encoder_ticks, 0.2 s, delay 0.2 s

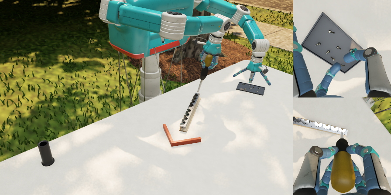R joints 92 10 -80 84 98 -86 5, 339 66 211, -15 -6 -99, 8 99 -7, 26, tips 0 -19 123, 20 0 123, 0 20 123, -19 0 123. L joints 42 62 -60 93 -108 73 -34, 439 374 52, 0 -2 -100, 31 -95 2, 12, tips 0 13 111, 97 0 108, 0 -13 111, -96 0 108. Torso joints 494. Base. Camera 1002 -911 734, -64 56 -53, 66 75 0
3090,2162,1136,3002,3167,1071,2111,26,0,-19,123,20,0,123,0,20,123,-19,0,123,2529,2758,1369,3105,822,2879,1662,12,0,13,111,97,0,108,0,-13,111,-96,0,108,494,0,0,2048

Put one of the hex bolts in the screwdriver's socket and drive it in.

3081,2160,1130,3003,3158,1077,2112,11,-2,5,109,-7,2,107,-8,-15,99,14,1,100,2518,2729,1354,3065,792,2858,1677,12,0,13,111,97,0,107,0,-12,111,-96,0,109,494,0,0,2048
